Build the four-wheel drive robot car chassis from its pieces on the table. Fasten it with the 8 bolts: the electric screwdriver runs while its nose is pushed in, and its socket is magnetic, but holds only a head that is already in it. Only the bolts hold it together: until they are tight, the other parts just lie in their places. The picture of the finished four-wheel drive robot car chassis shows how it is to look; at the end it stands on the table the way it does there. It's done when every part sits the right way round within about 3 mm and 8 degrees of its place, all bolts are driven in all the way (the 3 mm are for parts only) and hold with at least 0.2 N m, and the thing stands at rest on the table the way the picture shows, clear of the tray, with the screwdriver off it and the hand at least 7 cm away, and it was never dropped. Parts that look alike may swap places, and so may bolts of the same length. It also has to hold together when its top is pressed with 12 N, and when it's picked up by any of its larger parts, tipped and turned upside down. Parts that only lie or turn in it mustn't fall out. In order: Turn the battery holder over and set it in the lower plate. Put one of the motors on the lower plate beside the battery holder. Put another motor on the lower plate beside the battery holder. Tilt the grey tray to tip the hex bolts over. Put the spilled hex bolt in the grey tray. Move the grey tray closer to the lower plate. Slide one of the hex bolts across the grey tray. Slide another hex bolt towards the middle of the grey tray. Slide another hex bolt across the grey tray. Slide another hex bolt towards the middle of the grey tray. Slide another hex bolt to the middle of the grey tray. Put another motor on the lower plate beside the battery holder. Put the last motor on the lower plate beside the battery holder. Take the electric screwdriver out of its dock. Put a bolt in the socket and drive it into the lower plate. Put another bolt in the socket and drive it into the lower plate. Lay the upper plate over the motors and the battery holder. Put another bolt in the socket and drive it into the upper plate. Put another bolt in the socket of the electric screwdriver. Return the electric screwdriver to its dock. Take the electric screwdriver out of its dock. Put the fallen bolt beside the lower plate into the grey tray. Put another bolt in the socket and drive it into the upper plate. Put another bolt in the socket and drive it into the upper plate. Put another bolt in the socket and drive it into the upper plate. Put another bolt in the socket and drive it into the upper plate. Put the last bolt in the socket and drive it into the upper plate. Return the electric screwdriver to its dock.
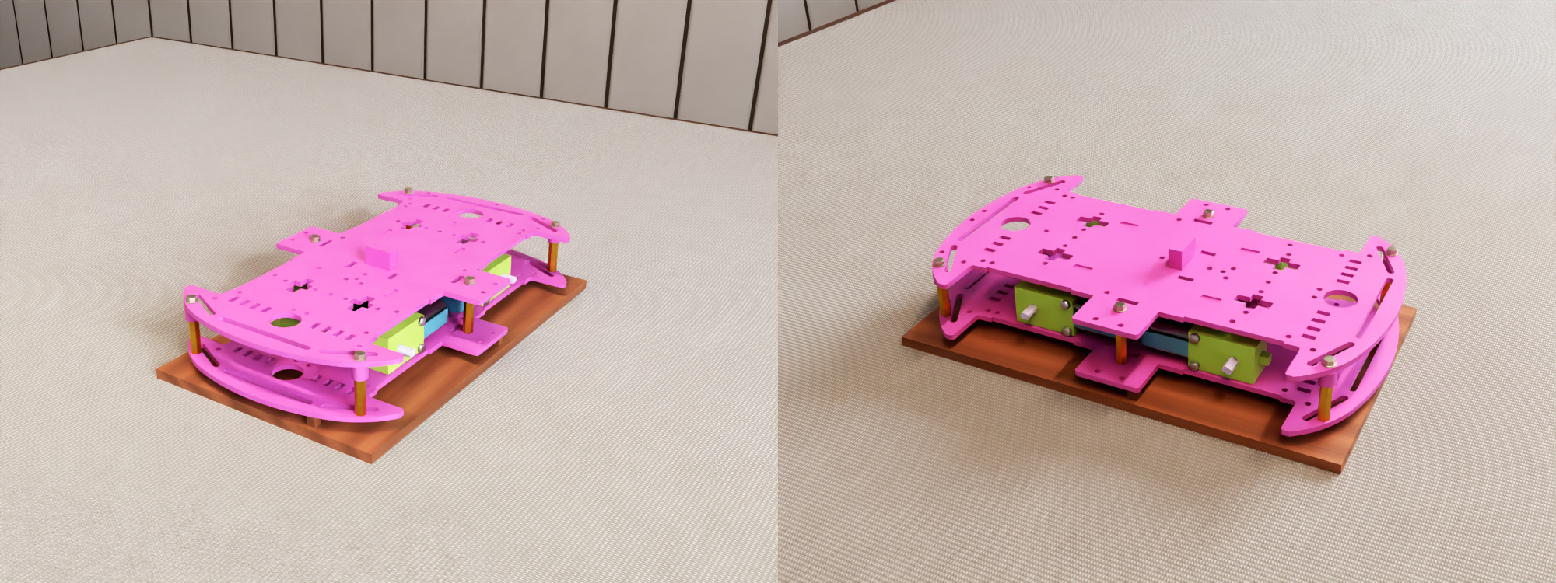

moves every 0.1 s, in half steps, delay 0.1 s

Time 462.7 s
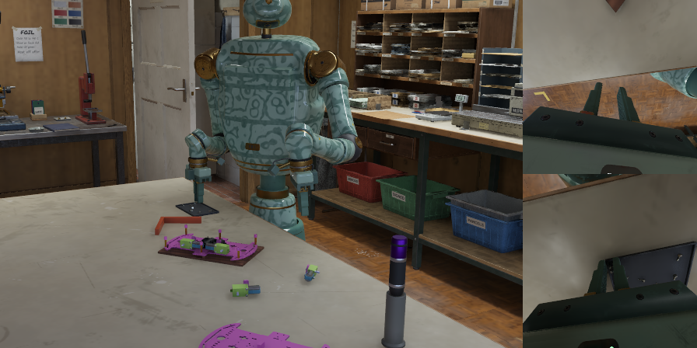C513 R447654803500600500555500416013e466612871 L534632693508600501488500599028e571595748

hold
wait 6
R500498500500500500497
hold
R500500500500500500497
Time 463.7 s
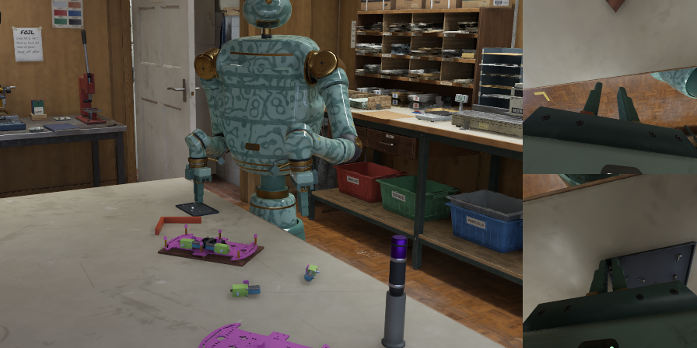C513 R447654803500600500555500416010e466612871 L534632693508600501488500599028e571595748

R500500500
R500502500500500500497
R501504496500510500500
R504504489500526500500e504500489
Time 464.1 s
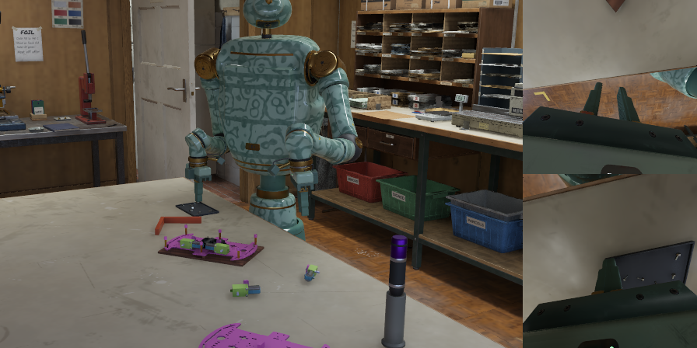C513 R448653802499600500549500413000e467612870 L534632693508600501488500599028e571595748

R508506485500534498500e500500486
R497500505500490500500e501500504
hold
R497500507500490500500
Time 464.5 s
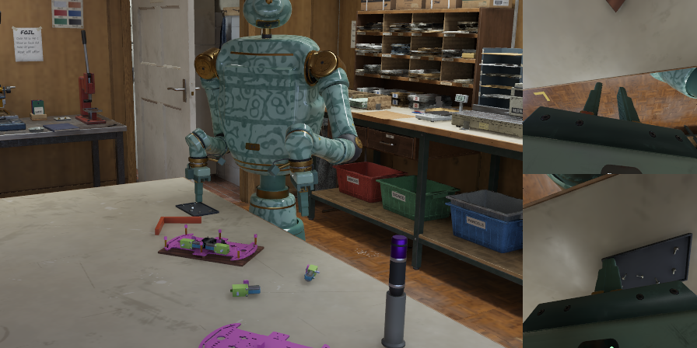C513 R447653803499600500550500414000e468612870 L534632693508600501488500599028e571595748

hold
hold
hold
hold
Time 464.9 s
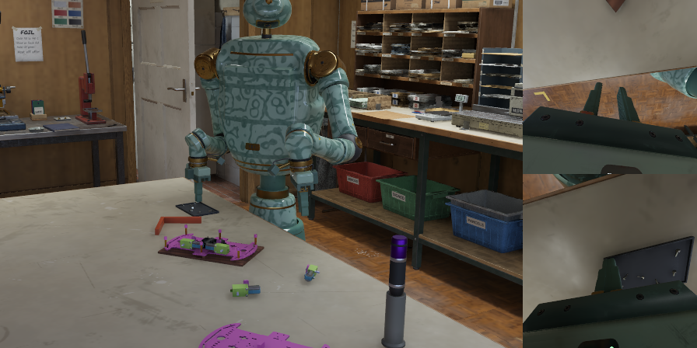C513 R447653803499600500551500414000e468612870 L534632693508600501488500599028e571595748

hold
R502500500
R507502493500518500500e497502494
R513504480500544500500e492502485
